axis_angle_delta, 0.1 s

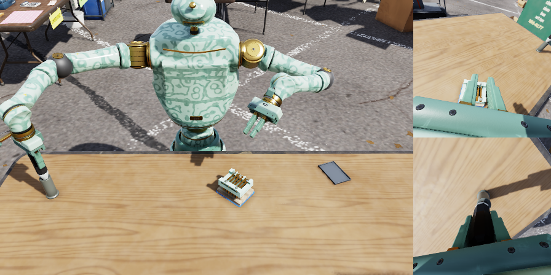R 545 -550 934, 0 1 -100, -60 -80 -1, 33. L 498 192 1020, 60 -59 -54, -70 -71 0, 18. Base. Camera 1358 28 1695, -78 1 -63, 2 100 0

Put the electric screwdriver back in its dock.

right position: -0.1 -0.1 -0.4; rotation: -0.74 0.59 -0.33 0.2; gripper: 0.0
left position: 0.0 0.0 0.0; rotation: -0.94 -0.13 0.31 0.1
